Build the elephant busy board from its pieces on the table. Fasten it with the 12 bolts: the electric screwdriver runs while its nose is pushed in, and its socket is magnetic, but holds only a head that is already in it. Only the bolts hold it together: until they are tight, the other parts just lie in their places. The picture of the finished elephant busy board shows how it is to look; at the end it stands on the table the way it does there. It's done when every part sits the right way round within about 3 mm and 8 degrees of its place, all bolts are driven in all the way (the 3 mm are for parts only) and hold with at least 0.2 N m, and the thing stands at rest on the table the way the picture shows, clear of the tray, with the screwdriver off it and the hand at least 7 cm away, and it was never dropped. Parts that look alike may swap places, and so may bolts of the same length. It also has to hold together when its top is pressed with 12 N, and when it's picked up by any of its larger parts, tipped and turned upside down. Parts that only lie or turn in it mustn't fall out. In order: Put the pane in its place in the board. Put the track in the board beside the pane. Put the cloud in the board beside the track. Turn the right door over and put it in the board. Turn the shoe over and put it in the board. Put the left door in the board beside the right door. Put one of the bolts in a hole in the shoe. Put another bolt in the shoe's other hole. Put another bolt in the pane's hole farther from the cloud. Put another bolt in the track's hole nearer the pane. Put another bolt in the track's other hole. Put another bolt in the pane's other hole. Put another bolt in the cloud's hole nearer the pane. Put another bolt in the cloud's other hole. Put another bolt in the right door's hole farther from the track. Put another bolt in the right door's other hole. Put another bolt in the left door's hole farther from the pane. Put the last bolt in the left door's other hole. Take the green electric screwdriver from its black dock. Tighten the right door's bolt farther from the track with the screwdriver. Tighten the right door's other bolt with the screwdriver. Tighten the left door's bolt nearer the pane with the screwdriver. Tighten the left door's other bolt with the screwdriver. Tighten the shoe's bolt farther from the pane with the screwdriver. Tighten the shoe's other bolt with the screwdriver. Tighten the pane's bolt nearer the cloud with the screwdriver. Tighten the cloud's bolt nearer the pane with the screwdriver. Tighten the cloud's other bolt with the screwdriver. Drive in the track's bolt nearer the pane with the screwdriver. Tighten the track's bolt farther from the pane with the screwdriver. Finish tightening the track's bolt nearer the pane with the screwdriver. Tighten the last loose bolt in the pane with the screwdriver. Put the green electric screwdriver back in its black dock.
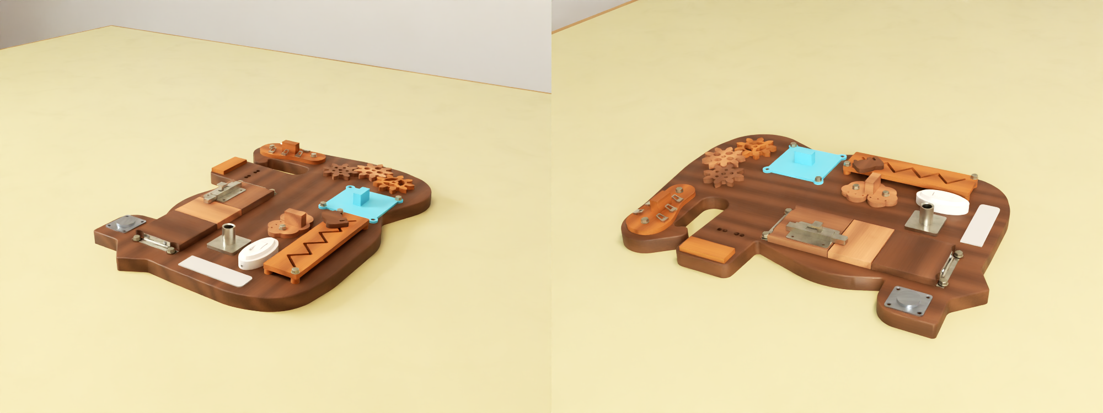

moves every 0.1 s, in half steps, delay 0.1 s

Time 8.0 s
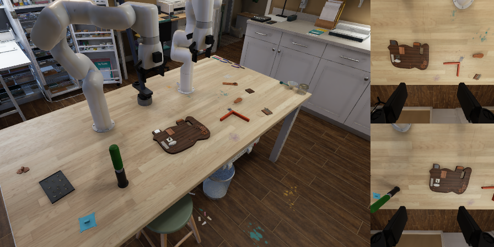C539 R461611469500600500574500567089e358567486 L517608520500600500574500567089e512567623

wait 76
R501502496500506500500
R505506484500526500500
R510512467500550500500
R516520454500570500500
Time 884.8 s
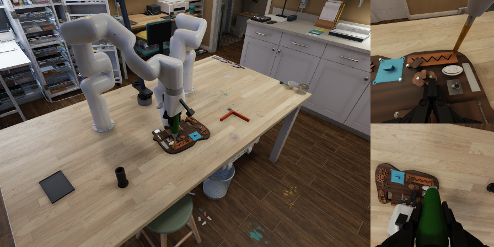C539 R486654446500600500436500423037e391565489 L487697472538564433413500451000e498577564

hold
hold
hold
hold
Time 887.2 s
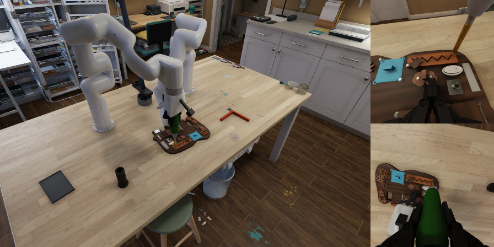C539 R486654446500600500436500423037e391565489 L487697472538564433413500451000e498577564

hold
hold
hold
hold
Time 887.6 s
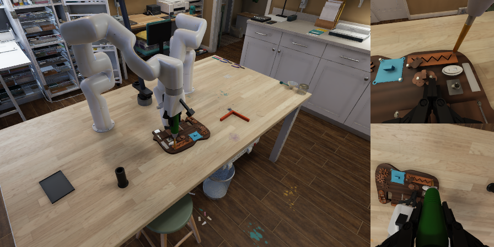C539 R486654446500600500436500423037e391565489 L487697472538564433413500451000e498577564

hold
hold
hold
hold
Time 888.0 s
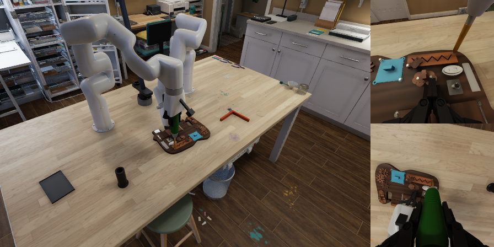C539 R486654446500600500436500423037e391565489 L487697472538564433413500451000e498577564

hold
hold
hold
hold
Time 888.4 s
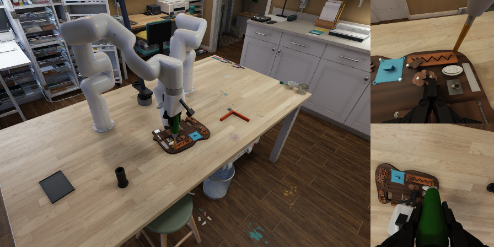C539 R486654446500600500436500423037e391565489 L487697472538564433413500451000e498577564

hold
hold
hold
hold
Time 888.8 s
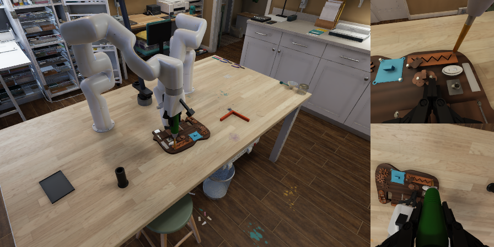C539 R486654446500600500436500423037e391565489 L487697472538564433413500451000e498577564

hold
hold
hold
hold
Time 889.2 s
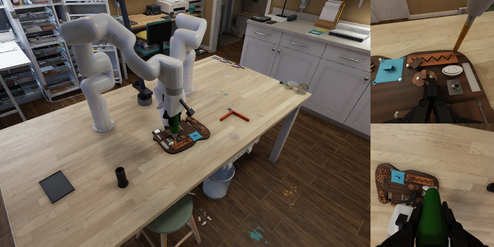C539 R486654446500600500436500423037e391565489 L487697472538564433413500451000e498577564

hold
hold
hold
hold
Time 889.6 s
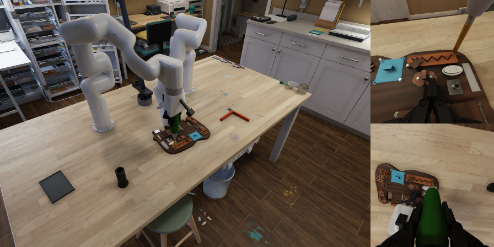C539 R486654446500600500436500423037e391565489 L487697472538564433413500451000e498577564

hold
R507486508
R516472518
R537468540
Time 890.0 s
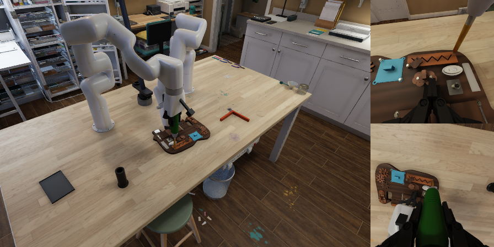C539 R486653447500600500436500424037e391565489 L487697472538564433413500451000e498577564

R554480558
R563490575
R567486576
R553488562
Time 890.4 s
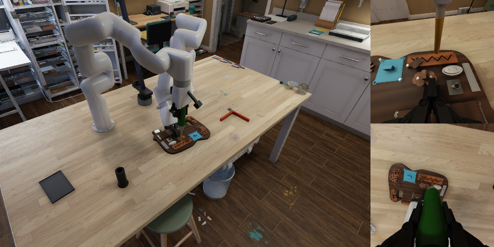C539 R499648461500600499436500423037e397567488 L487697472538564433413500451000e498577564

R535498540
R518504516
R511502509
R506500505
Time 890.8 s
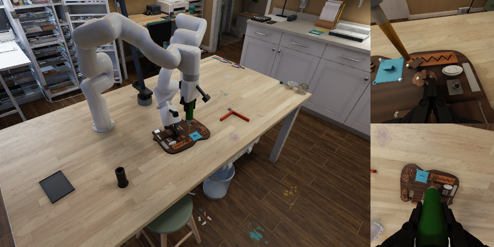C539 R504649467500600499436500423037e400568487 L487697472538564433413500451000e498577564

R505500504
R502500501
hold
R502496501
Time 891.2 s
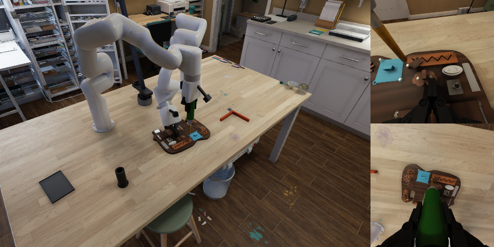C539 R505649467500600500436500423037e401568487 L487697472538564433413500451000e498577564

hold
hold
hold
hold
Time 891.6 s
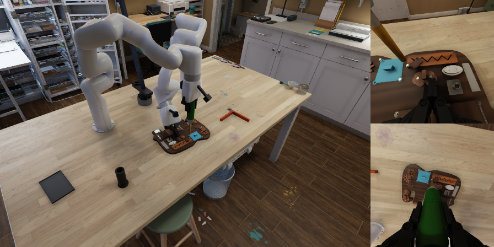C539 R505649468501600500436500423037e401568487 L487697472538564433413500451000e498577564

hold
hold
hold
hold
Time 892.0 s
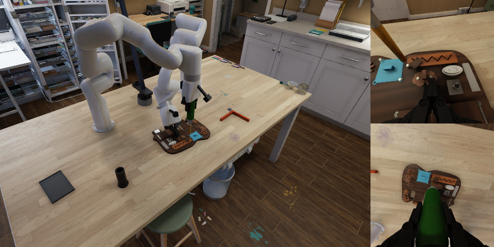C539 R505649467500600500436500423037e401568487 L487697472538564433413500451000e498577564

hold
hold
R500498500
hold
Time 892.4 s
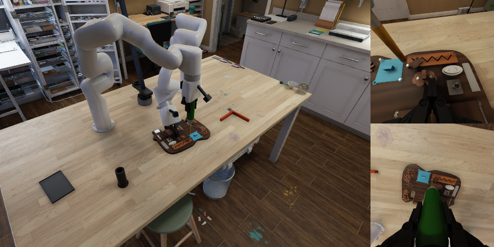C539 R505649467500600500436500423037e401568487 L487697472538564433413500451000e498577564

hold
hold
hold
hold
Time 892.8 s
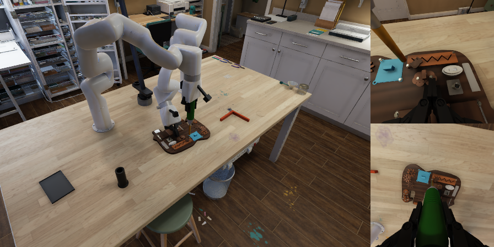C539 R505649467500600500436500423037e401568487 L487697472538564433413500451000e498577564

hold
hold
hold
hold
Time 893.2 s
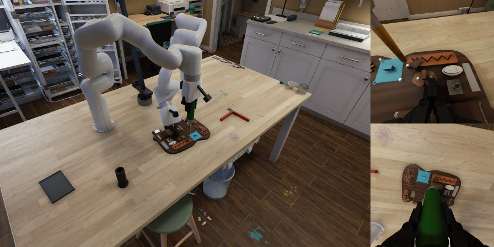C539 R505649467500600500436500423037e401568487 L487697472538564433413500451000e498577564

hold
hold
hold
hold
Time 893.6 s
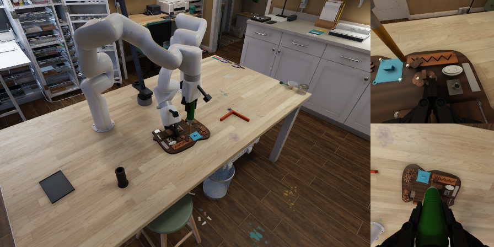C539 R505649467500600500436500423037e401568487 L487697472538564433413500451000e498577564

hold
hold
hold
hold
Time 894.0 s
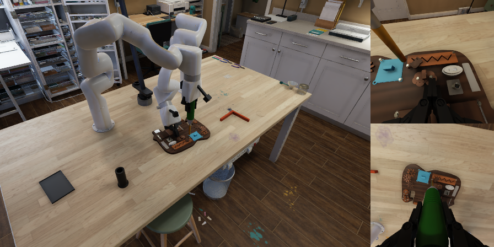C539 R505649467500600500436500423037e401568487 L487697472538564433413500451000e498577564

hold
hold
hold
hold
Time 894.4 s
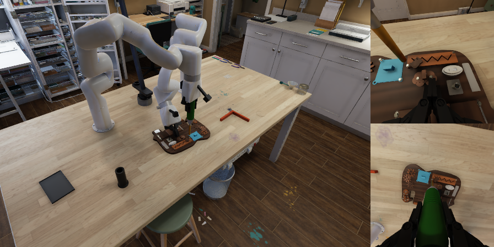C539 R505649467500600500436500423037e401568487 L487697472538564433413500451000e498577564

hold
R500502500
R500516500
R502530501
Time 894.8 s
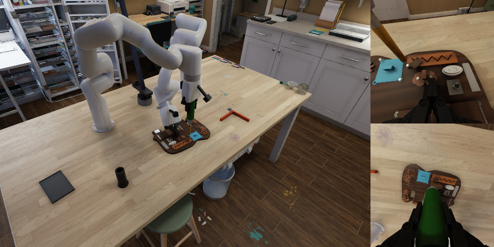C539 R505650467501600499436500423037e401568487 L487697472538564433413500451000e498577564

R502530501
hold
R500500500
hold
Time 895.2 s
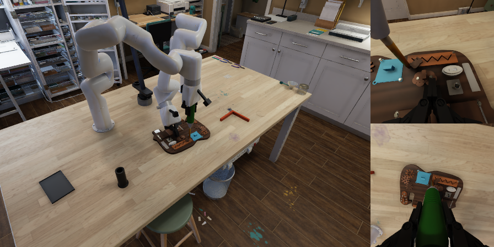C539 R505655468501600499436500423037e402568486 L487697472538564433413500451000e498577564

hold
hold
hold
R500502500
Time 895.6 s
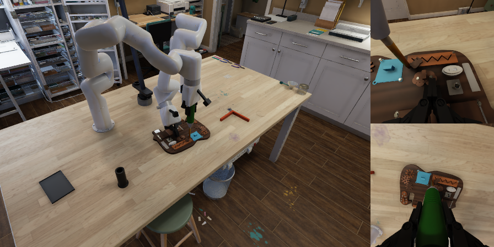C539 R505655468501600500436500423037e402568486 L487697472538564433413500451000e498577564

R500506500
R500508500
R500510500
R500510500
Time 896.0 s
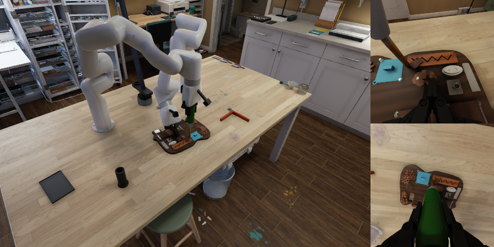C539 R505655468500600500436500423037e402568486 L487697472538564433413500451000e498577564

R499510502
R497510500
hold
R498508499
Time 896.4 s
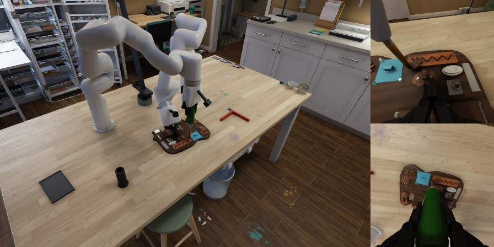C539 R505656468501600499436500423037e402568486 L487697472538564433413500451000e498577564

hold
hold
hold
R499510502
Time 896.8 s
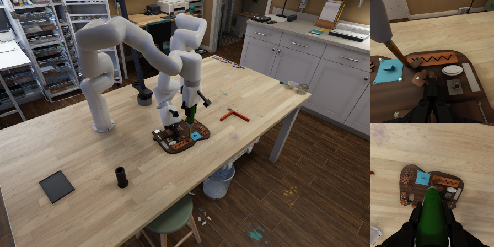C539 R505656468500600500436500423037e402569486 L487697472538564433413500451000e498577564

hold
hold
R498510499
hold
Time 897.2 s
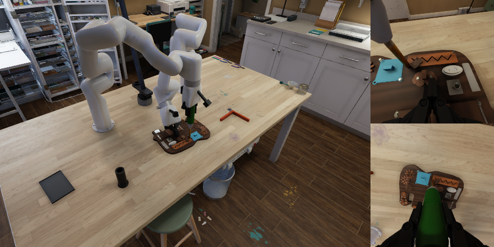C539 R505656468500600499436500423037e402569486 L487697472538564433413500451000e498577564

R498512499
hold
hold
hold
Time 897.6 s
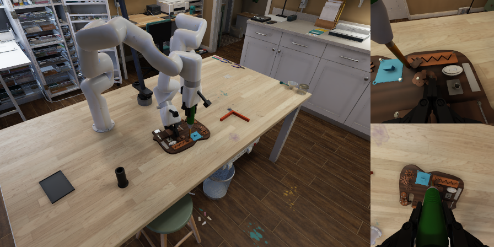C539 R505656468500600500436500423037e403569486 L487697472538564433413500451000e498577564

hold
hold
hold
R499510502
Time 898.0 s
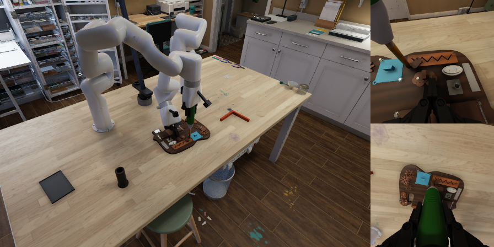C539 R505657468500600499437500423037e402569486 L487697472538564433413500451000e498577564

hold
R500512500
hold
hold
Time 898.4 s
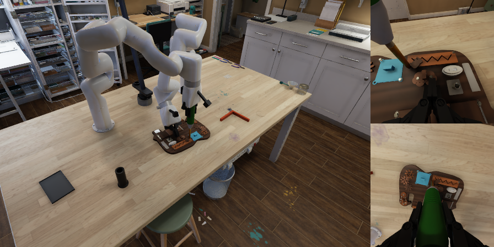C539 R505657468500600499436500423037e403569486 L487697472538564433413500451000e498577564

R497510500
hold
hold
hold
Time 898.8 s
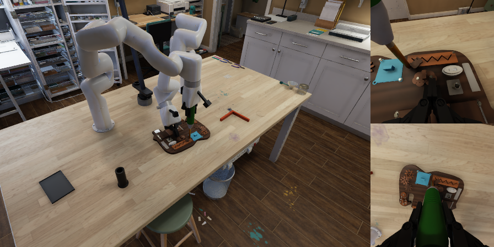C539 R505657468500600499436500423037e403569486 L487697472538564433413500451000e498577564

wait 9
R498502499
R498494499
R498488499
R499486502
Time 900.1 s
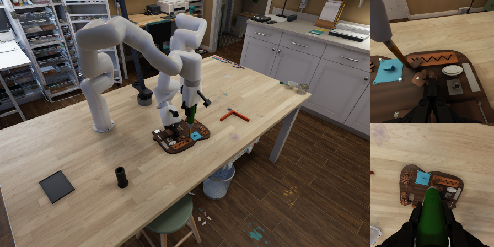C539 R505656468501600500436500423037e402568486 L487697472538564433413500451000e498577564

R500484500
hold
hold
hold
